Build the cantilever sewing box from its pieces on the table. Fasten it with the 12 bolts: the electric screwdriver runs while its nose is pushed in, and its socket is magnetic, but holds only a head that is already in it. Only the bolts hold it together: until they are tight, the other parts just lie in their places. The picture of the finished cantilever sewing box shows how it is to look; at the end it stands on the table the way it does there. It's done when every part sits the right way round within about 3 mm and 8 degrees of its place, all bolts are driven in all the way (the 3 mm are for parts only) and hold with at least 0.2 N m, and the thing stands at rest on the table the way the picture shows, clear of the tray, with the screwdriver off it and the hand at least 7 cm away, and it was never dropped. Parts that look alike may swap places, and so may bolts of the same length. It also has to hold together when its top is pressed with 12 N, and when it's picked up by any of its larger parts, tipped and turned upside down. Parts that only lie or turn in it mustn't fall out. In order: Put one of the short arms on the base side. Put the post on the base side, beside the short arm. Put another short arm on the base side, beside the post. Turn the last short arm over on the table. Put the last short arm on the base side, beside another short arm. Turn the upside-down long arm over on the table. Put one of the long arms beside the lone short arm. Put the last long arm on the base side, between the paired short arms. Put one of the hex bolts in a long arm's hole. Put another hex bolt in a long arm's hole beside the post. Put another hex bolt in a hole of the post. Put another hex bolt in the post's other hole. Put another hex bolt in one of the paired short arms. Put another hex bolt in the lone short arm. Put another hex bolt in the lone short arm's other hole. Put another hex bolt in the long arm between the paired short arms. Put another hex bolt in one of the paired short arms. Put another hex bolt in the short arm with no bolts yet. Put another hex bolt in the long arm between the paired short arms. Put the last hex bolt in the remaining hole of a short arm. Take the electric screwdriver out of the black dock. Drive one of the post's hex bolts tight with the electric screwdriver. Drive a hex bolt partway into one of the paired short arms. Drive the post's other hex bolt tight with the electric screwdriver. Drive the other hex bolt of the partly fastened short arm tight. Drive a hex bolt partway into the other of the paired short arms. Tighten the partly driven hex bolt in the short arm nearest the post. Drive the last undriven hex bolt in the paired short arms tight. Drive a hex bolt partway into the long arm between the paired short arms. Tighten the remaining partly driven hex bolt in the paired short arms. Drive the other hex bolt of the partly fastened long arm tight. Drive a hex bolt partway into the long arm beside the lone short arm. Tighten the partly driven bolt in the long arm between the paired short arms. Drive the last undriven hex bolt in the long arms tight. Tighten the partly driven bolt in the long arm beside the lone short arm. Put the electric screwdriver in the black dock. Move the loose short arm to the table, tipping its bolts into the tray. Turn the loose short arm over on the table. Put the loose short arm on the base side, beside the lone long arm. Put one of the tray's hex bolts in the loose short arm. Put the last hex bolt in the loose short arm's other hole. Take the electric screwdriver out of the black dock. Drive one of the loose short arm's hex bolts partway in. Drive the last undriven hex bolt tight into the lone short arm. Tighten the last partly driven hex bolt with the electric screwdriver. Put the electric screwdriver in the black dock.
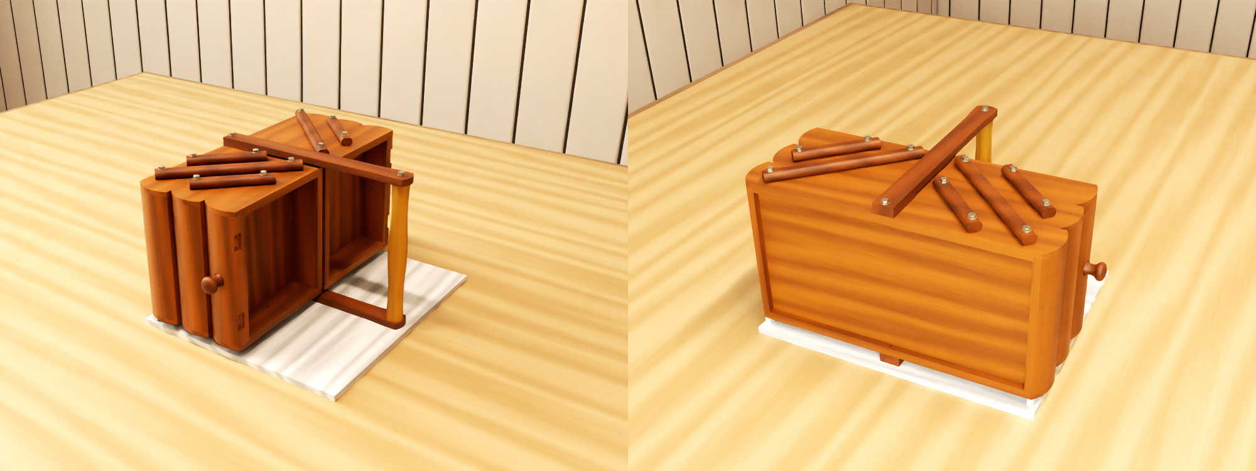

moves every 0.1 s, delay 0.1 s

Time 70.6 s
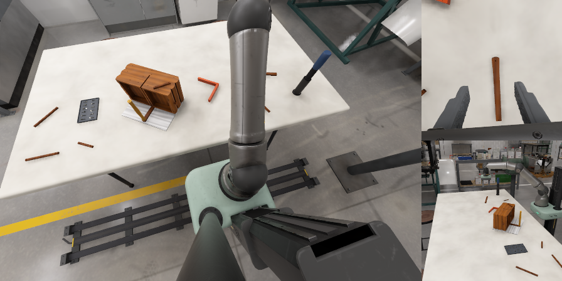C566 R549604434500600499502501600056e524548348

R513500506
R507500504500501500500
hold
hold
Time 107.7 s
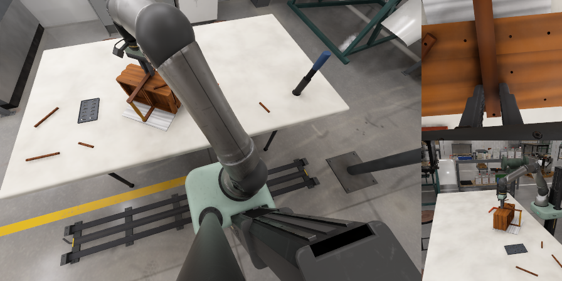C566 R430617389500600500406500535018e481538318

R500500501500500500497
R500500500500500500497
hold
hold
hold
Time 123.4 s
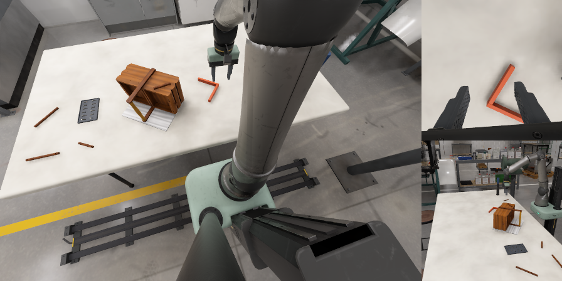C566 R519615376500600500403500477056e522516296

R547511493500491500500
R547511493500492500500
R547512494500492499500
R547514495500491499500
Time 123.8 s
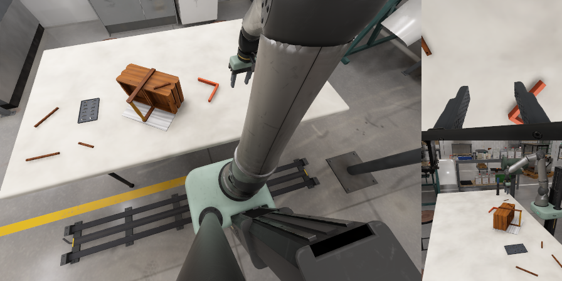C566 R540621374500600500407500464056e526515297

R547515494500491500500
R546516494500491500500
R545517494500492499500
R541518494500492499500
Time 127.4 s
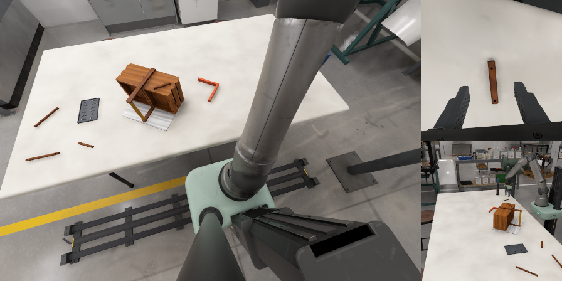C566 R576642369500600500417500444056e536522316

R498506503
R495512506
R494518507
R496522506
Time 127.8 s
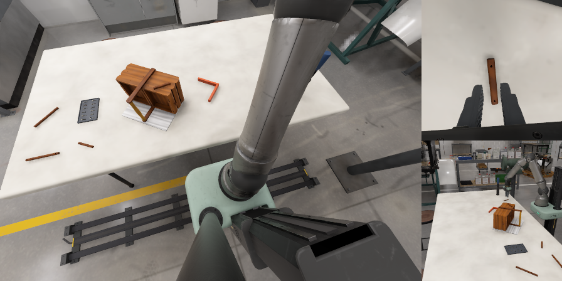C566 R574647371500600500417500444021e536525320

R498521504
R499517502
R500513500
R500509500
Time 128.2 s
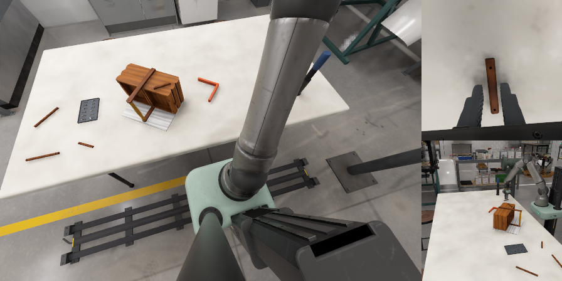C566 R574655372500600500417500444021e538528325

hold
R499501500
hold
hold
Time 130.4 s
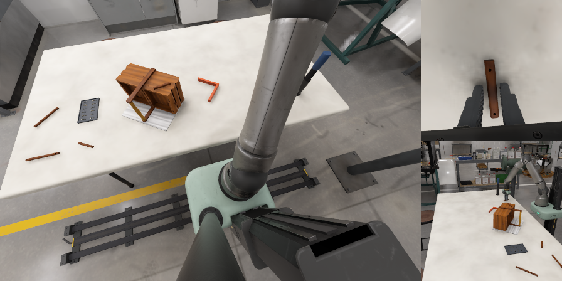C566 R573656372500600500417500444015e538528326

R500500500500500500497
hold
R500500500500500500497
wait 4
R500500500500500500496
R500500500500500500509
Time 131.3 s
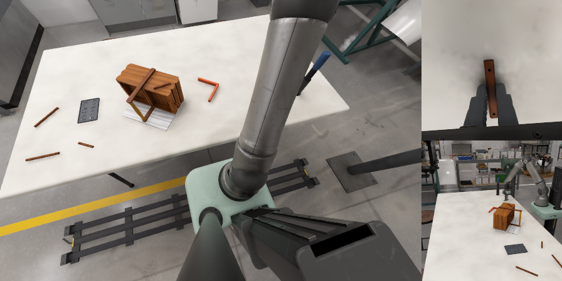C566 R573656372500600500417500444011e538528326

hold
hold
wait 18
R501498500
R501492500
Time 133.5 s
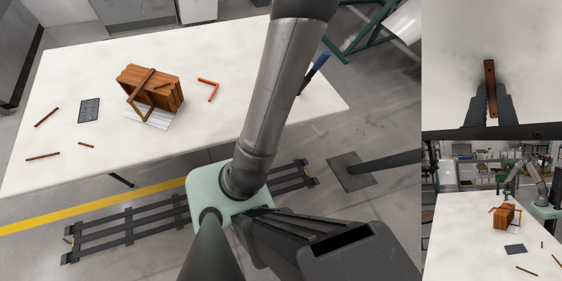C566 R573655372500600500417500444011e538528326

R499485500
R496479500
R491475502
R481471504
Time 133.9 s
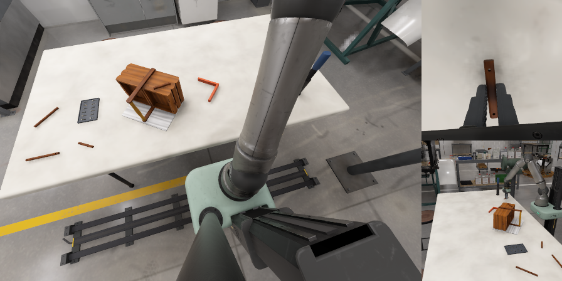C566 R571647372500600500417500444011e535525320

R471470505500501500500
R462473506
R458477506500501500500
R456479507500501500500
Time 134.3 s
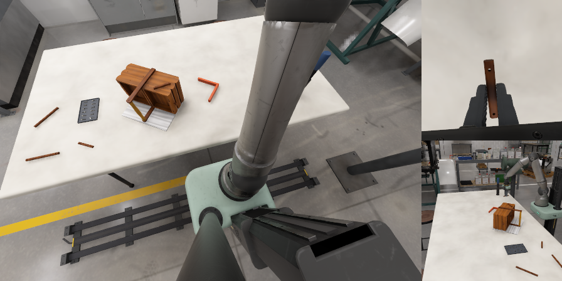C566 R556635374500600500417500445012e529520310

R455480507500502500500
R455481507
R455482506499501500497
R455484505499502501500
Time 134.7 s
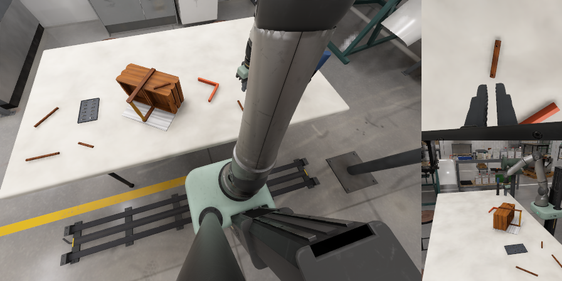C566 R536626377501600500415501447004e524517303

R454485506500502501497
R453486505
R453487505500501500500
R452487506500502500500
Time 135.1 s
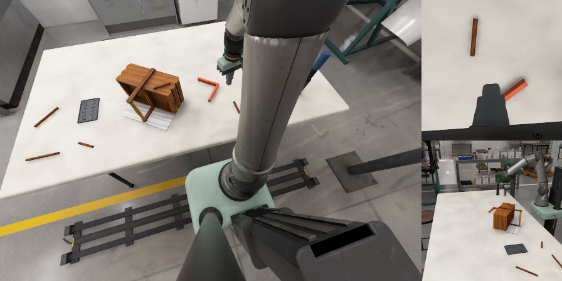C566 R516620379500600500414500449000e520517301

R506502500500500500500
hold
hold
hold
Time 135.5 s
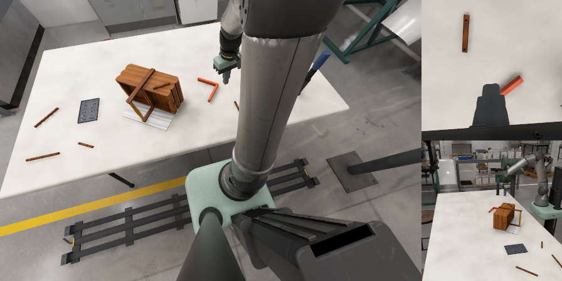C566 R517620379500600500414500449000e521517301

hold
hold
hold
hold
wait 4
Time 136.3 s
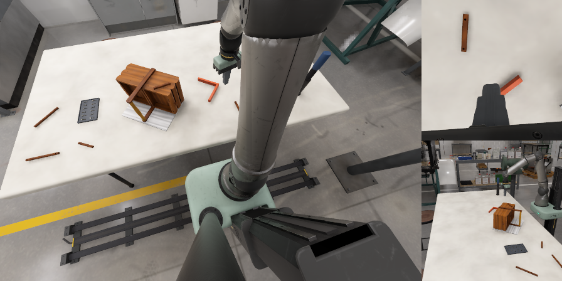C566 R517620379500600500414500449000e521517301

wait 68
R503501498500500500540
R509504495500502500540
R517509491500504500540
R523513488500505500500
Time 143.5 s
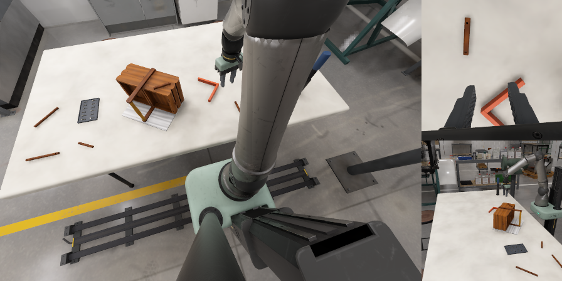C566 R521622377500600500413500451056e522517300

R527516486500506500500
R530518485500507500500
R528521486500506500500
R524522488500505500500
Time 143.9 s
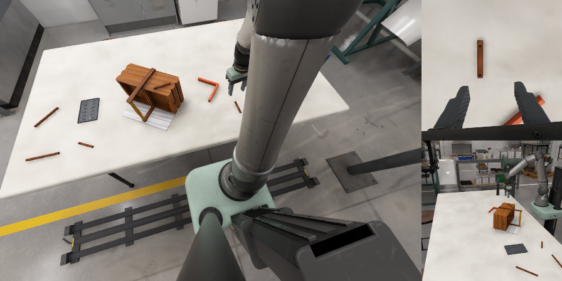C566 R535632370500600500408500461056e524517301

R519523490500504500500
R513522493500503500500
R508518496500502500500
R504514497
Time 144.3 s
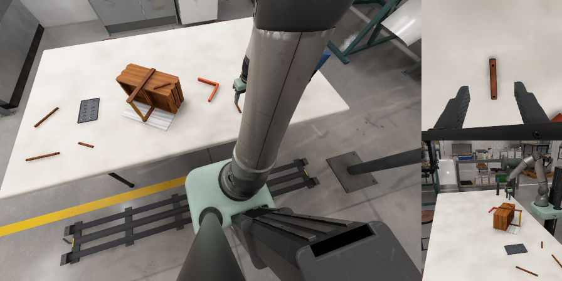C566 R540640368500600500407500464056e525518305

R502509498
R500504500
hold
hold
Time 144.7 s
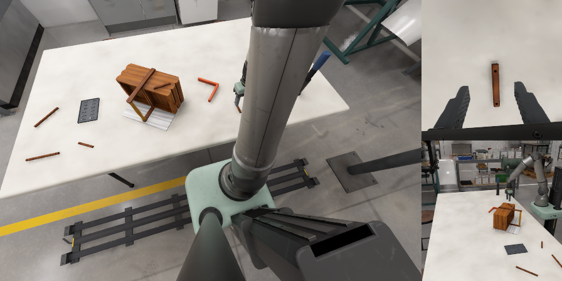C566 R540642368500600500407500464056e525519307

hold
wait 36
R500495500
R500489500
R500485500
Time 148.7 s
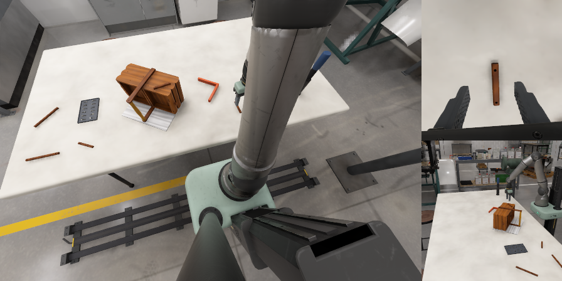C566 R540639368500600500407500464056e525518305

R500484500
R500483500
R500483500
R500486500
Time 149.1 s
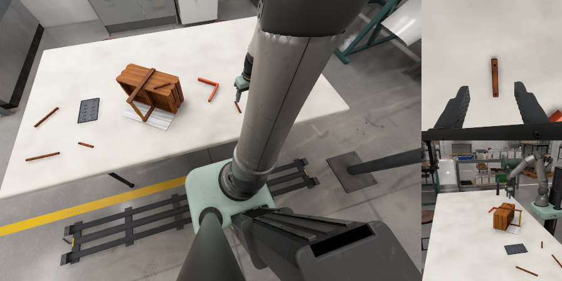C566 R540632368500600500407500464056e526516300

R500489501
R500494501
hold
R500500500
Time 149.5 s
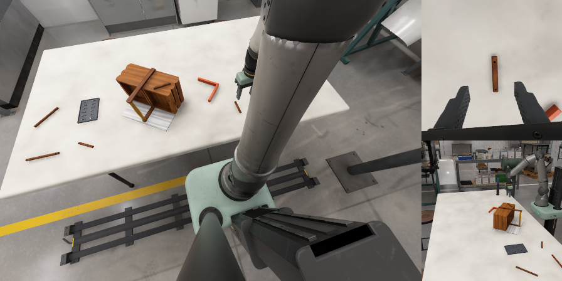C566 R540629368500600500407500464056e526516298

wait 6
B500502500
B500511500
B500523500
B500536500
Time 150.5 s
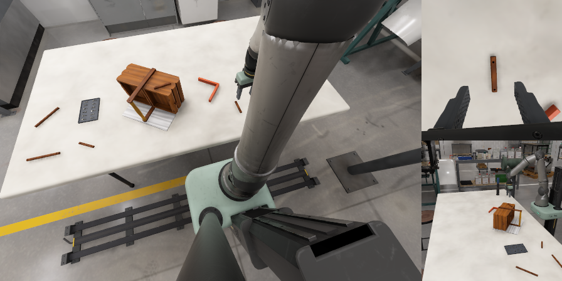C566 R540630368500600500407500464056e526516298

B500547501
B501555501
B501560501
B500562500
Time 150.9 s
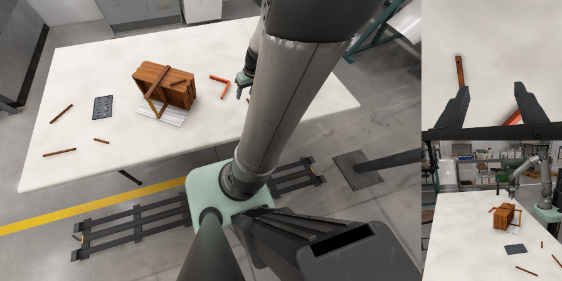C566 R540630368500600500407500464056e523516297

B501561500
B501558501
B500552501
B501544500
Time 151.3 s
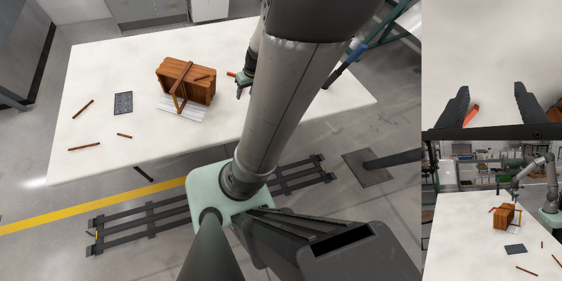C566 R540629368500600500407500464056e524516297

B501534500
B500522500
B500509500
hold
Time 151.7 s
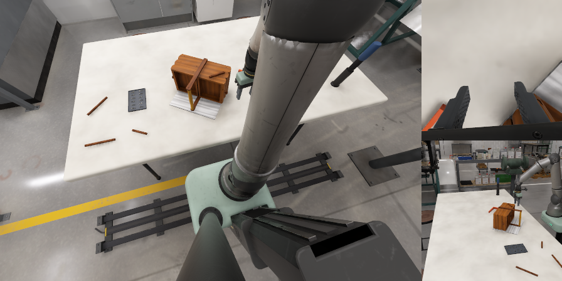C566 R540629368500600500407500464056e527516298

hold
hold
hold
hold
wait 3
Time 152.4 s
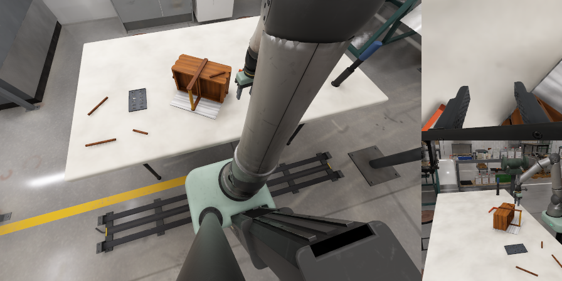C566 R540629368500600500407500464056e526516298

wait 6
R500500500500500500467
R505501501502500501500
R512501503504500501500
R520503505506501502500
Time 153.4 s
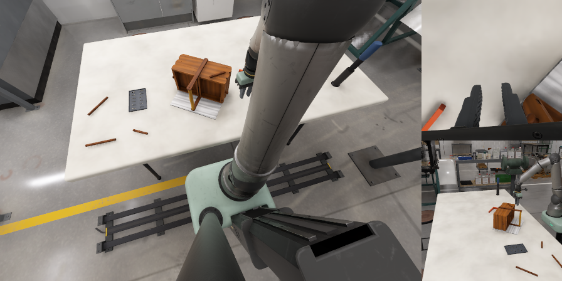C566 R542630368499600502407500464023e527516298

R526505507508501503500
R534508509511500504500
R540509511513501505500
R544509512515501505500
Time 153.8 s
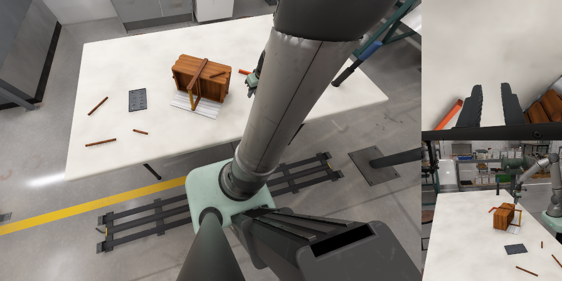C566 R554632372494599516406500465023e532516300

R546508512515501505500
R547509511515501505500
R545510511515501505500
R544511510515501505500
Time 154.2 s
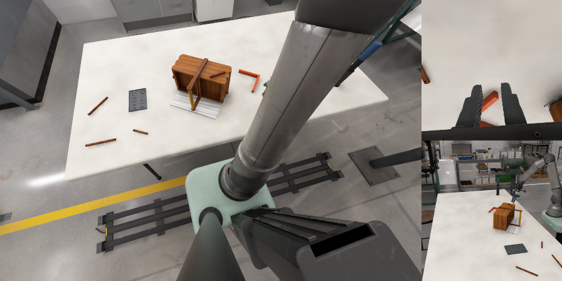C566 R577637377486591540405499467023e543520307

R542512511515501505500
R539513511514501504500
R534515508512500503500
R528517506510500503500
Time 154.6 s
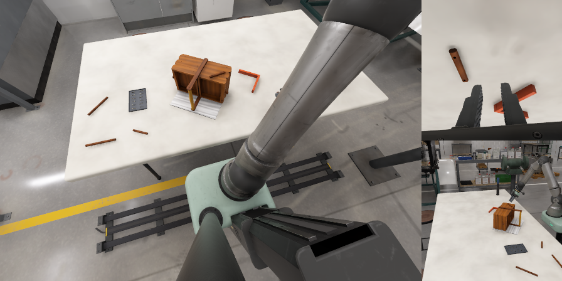C566 R594643382481580557405500468023e559527314

R522518506508501502500
R514518504505501501500
R506518501
R502515500501500500500
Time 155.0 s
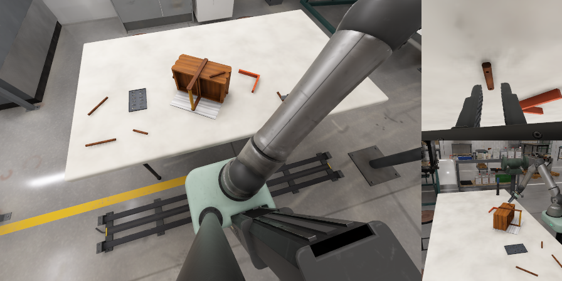C566 R601651383479574563405500469023e569534319

R501511500
R501506500
R500502500
hold
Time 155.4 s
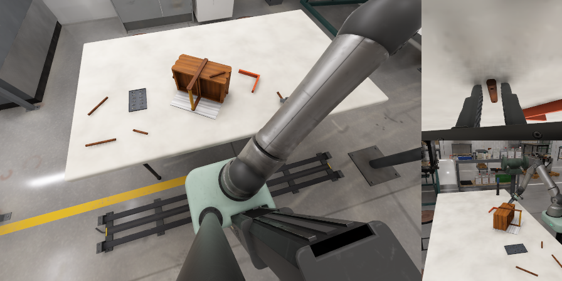C566 R601654383479574564405500469023e571536320

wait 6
R500500500500500500497
R500500500500500500509
R500501500500500500497
hold
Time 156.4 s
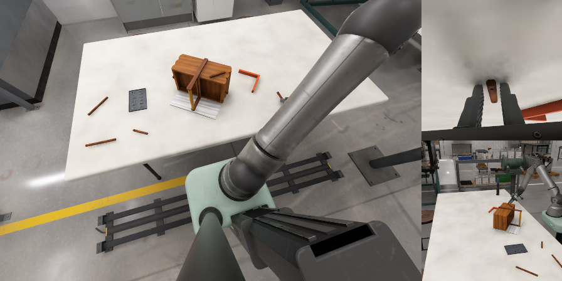C566 R601654383479574564405500469022e571536320

R500500500500500500497
hold
R500500500500500500497
hold
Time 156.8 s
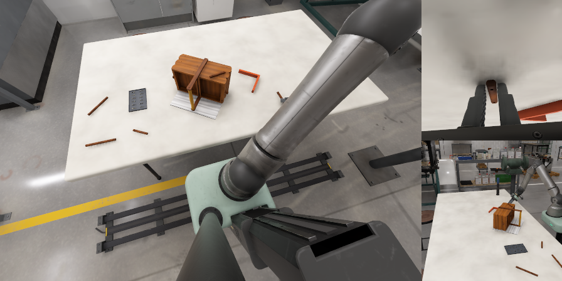C566 R601654383479574564405500469012e571536320

R500500500500500500497
hold
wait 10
R500498500497500499500
R499495500493499498500
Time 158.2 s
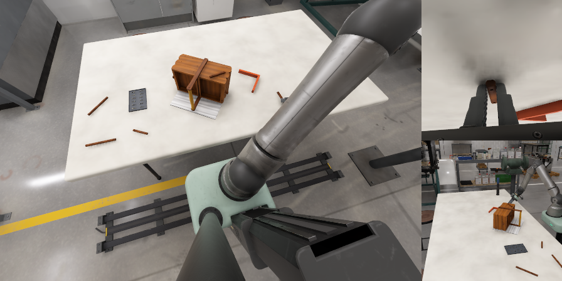C566 R601654383480575563405500469011e570535320

R499492500489499497500
R500490500485498495500
R500489500482496493500
R500488501479495492500e466498517
